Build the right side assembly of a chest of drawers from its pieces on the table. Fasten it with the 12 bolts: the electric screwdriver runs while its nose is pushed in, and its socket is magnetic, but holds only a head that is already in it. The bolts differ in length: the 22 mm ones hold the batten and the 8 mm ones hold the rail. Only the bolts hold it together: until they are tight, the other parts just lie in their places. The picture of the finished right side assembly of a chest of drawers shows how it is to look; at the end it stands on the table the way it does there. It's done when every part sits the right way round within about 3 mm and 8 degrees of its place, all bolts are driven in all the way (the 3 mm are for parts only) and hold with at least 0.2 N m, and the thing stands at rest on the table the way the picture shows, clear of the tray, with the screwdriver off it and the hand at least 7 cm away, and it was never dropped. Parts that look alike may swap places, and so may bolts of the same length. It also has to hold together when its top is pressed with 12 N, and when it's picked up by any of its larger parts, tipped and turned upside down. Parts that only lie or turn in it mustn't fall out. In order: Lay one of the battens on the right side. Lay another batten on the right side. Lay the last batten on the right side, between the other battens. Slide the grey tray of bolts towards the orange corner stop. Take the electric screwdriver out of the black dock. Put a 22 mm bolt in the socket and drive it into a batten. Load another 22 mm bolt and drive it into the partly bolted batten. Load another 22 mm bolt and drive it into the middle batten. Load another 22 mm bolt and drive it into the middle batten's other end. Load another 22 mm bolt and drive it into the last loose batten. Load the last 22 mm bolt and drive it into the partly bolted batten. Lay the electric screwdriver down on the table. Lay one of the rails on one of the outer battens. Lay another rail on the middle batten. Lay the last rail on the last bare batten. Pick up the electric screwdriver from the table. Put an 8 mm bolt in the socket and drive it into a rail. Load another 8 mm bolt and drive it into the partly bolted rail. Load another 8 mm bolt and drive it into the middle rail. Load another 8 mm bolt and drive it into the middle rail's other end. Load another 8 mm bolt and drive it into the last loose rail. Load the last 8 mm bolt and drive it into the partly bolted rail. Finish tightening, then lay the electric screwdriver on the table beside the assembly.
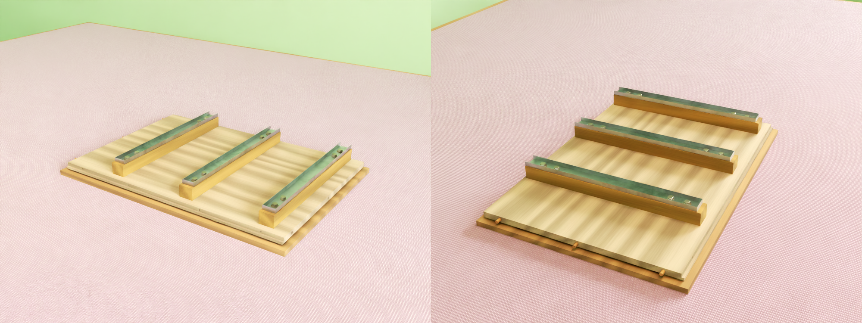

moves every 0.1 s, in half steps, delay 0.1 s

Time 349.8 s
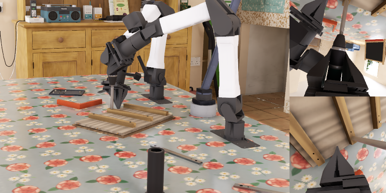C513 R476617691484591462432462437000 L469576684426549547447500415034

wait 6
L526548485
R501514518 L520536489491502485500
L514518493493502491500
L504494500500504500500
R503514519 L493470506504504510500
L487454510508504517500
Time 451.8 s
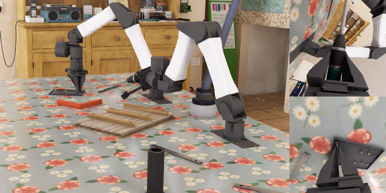C513 R428619769501600499409501458008 L497586730481494598472405489034

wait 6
R504504500
R502500501
hold
R502498501501500498497
hold
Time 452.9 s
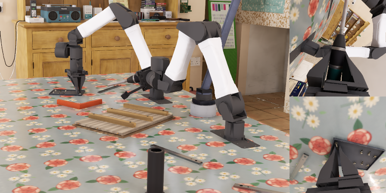C513 R428620769501600499409500458008 L497586730481494598472405489034

hold
hold
hold
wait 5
R502498501501502498497
R501490503502502501500
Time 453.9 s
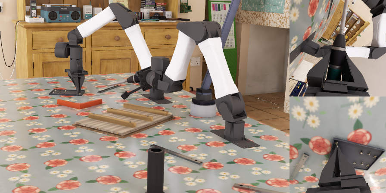C513 R428620769501600499409501458001 L497586730481494598472405489034

R499480502
R502466494499496502500
R508454482498488504500
R524452464497478503500
R539458449495466502500
